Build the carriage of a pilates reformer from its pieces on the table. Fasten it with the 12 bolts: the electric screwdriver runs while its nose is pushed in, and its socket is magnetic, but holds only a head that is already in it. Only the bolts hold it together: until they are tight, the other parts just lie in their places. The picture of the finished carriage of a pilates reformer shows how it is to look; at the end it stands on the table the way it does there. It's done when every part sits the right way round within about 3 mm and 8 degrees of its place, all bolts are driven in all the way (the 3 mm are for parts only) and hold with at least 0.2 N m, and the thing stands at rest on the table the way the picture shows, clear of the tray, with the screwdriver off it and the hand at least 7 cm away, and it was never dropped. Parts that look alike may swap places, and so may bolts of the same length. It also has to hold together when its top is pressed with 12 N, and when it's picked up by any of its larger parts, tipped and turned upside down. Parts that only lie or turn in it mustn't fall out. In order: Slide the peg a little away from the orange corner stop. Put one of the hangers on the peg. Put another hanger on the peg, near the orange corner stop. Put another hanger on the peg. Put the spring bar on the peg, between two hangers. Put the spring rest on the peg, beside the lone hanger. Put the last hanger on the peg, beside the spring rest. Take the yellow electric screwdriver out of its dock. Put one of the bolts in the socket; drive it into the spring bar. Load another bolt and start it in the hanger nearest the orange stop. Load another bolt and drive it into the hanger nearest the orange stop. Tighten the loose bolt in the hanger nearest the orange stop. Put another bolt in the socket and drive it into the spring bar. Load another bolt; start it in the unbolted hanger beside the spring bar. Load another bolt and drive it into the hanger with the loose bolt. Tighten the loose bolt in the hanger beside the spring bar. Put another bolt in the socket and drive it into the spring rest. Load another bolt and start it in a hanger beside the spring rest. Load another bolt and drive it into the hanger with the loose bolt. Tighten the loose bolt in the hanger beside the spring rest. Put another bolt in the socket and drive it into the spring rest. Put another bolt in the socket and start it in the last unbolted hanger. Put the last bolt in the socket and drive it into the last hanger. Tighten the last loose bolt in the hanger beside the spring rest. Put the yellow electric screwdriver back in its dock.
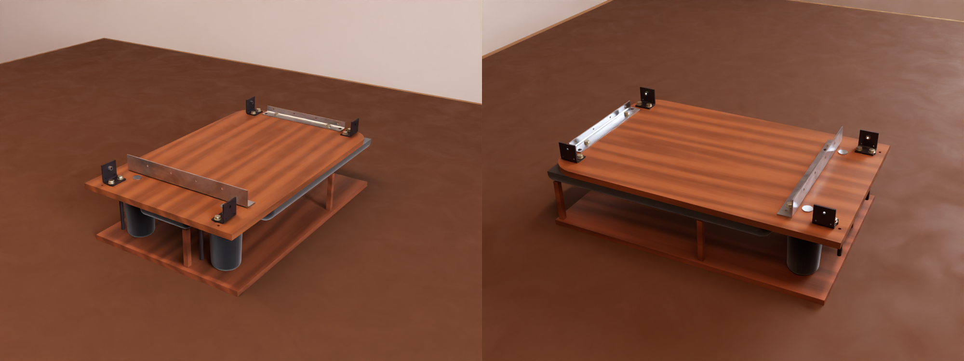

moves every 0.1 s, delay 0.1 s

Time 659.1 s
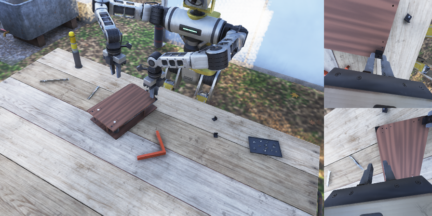C544 R448687498499600499579500439029e424627566 L497708485500600500564500577019e559629456

L500502499
hold
L500502500
hold
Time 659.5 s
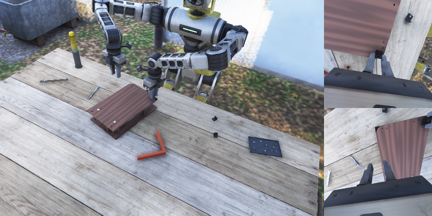C544 R448687498499600499579500439029e424627566 L497709485500600500564500577019e559630456

hold
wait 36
L500500500500500500514
L500500500500500500506
hold
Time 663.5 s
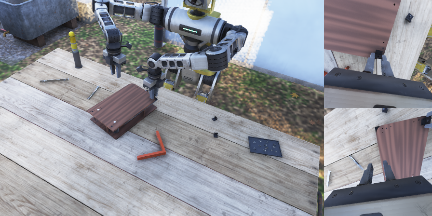C544 R448687498499600499579500439029e424627566 L497709485500600500564500577028e559630456

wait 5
L500499500
L500497500
L500494500
L501492500
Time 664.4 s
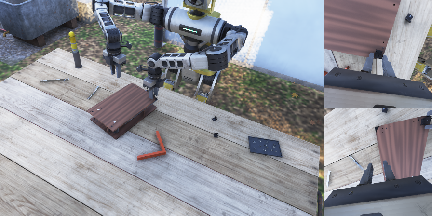C544 R448687498499600499579500439029e424627566 L497709485500600500564500577025e559629456

L500490500
L500489500
L500490500
L500493499
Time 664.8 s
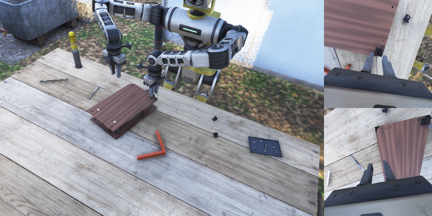C544 R448687498499600499579500439029e424627566 L497705485500600500564500577025e560627456

L500496499
L500498500
L500499500
hold
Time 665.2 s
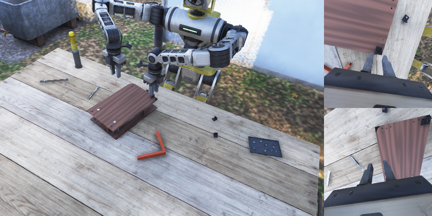C544 R448687498499600499579500439029e424627566 L498702485500600500564500577025e560626456

hold
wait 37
L500498500
L500493501
L500491501
